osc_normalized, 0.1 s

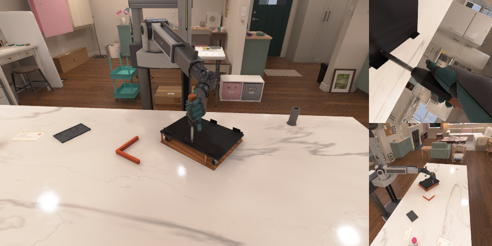R 766 228 204, 54 -80 -27, 82 57 -5, 0, tips 66 96 79, 21 40 86, 5 32 79, -11 31 74, -28 38 72. Base. Camera 1412 296 573, -85 -8 -52, -9 100 -1

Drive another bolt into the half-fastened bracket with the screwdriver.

[0.013, -0.008, 0.002, 0.000, 0.000, 0.000, 1.00, 0.000, 0.000, 0.000, 0.000, 0.000, 0.000, 0.000, 0.000, 0.000, 0.000, 0.000, 0.000, 0.000, 0.000, 0.000, 0.000, 0.000, 0.000]
